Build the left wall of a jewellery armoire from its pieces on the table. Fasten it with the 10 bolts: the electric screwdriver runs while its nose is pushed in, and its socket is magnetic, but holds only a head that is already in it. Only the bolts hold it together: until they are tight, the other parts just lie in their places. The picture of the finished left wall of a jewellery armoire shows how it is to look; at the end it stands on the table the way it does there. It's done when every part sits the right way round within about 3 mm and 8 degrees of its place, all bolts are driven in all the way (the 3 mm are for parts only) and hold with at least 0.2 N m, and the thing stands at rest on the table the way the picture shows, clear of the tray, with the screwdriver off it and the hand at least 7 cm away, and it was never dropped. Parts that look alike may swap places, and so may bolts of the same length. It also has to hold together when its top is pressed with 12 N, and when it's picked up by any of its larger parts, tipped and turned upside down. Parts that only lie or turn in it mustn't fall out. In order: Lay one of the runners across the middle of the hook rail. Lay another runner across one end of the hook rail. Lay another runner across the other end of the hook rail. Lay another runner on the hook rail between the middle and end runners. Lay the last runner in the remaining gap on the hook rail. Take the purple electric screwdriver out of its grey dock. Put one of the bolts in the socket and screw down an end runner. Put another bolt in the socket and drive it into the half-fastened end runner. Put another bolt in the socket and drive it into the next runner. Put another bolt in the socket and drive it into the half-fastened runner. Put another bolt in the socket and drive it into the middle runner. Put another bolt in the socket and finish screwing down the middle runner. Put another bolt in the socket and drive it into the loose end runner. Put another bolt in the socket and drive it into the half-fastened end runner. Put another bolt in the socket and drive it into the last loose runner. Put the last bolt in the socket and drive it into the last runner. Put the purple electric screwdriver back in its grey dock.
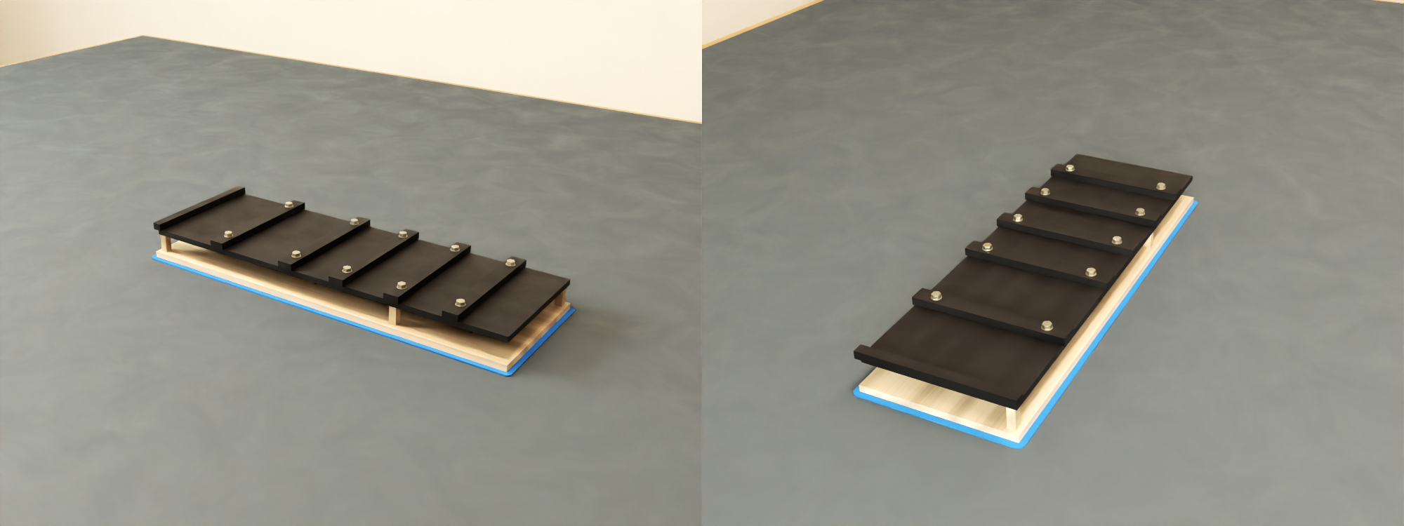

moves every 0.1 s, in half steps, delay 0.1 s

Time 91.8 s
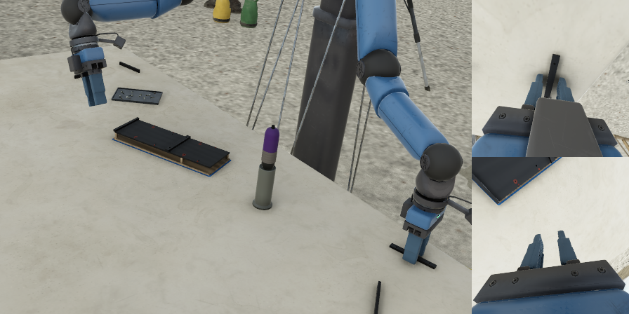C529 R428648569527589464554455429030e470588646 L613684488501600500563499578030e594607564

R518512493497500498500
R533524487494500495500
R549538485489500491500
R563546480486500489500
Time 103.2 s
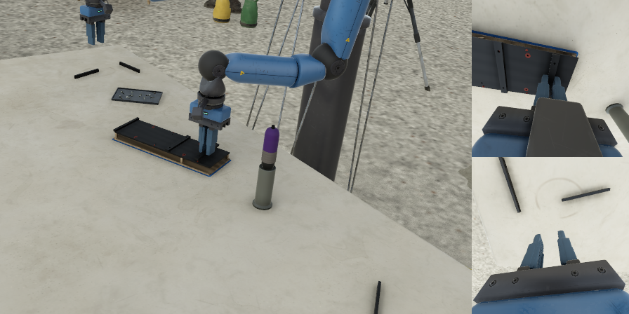C529 R391663733500600500439500421030e467600708 L497675571500600499587499451010e572617601

hold
hold
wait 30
L500502500
L499506502500502500500
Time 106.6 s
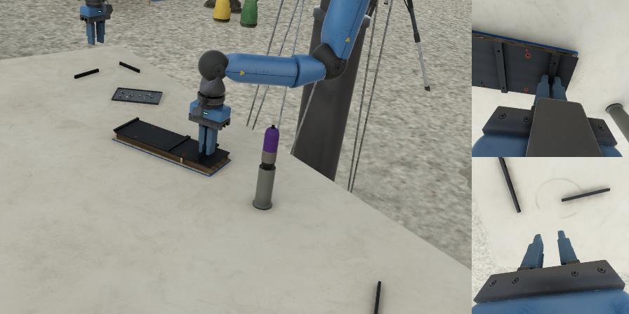C529 R391663733500600500439500421030e467600708 L497675571500600499587499451010e572617601

L499508502
L499508502
L500506500
hold
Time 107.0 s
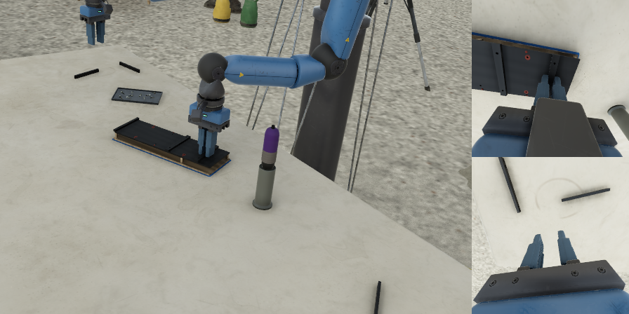C529 R391663733500600500439500421030e467600708 L497677572500600498587499450010e572617601

L500504500
hold
L502504501
hold
L502504501500500500500
hold
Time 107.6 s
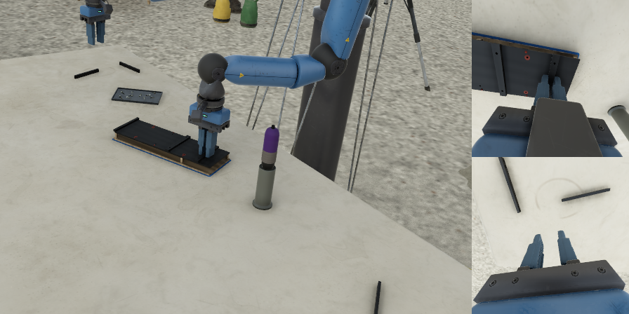C529 R391663733500600500439500421030e467600708 L497677572500600499587499450010e572617601

L502506501
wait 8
L502504501
L502502501
L500502500
hold
hold
L499504502
hold
